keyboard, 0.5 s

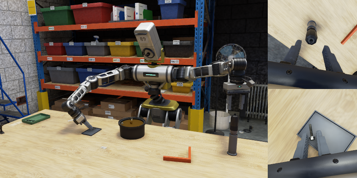R -301 580 1414, 57 79 21, 35 0 -94, 19. L 482 352 1070, 0 100 0, -100 0 -9, 50. Base. Camera 602, -1 23 97, 100 3 0

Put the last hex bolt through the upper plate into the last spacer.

R> d2 f2 w1 x16
